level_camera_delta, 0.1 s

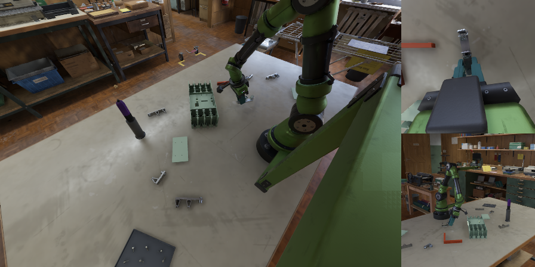R 220 485 568, 38 92 12, 32 -1 -95, 19. Camera 536, 0 81 58, 100 0 0

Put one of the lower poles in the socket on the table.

R491465500492494507482
